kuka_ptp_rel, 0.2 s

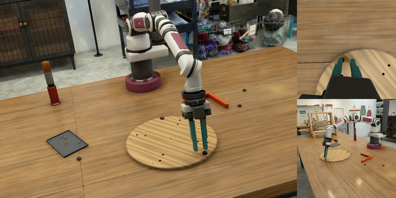R joints -4 70 44 -19 60 -5, 619 30 43, 25 -2 -97, -11 -99 -1, 20. Camera 1395 -279 634, -88 19 -45, 25 96 -10

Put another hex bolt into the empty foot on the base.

PTP_REL {A1 3.61, A2 -3.22, A3 4.39, A4 0.90, A5 1.16, A6 -4.68}
